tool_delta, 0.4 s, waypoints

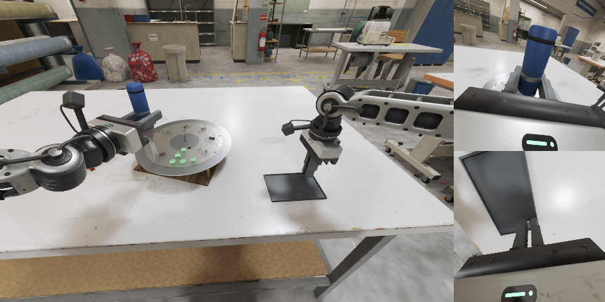R 233 364 370, 0 100 -1, -7 1 100, 8. L -190 201 404, 37 1 93, 93 -1 -37, 34. Base. Head -4 38. Camera 393, 0 62 79, 100 0 0

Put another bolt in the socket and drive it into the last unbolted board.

R499497501500499565501 L501500500500500500466
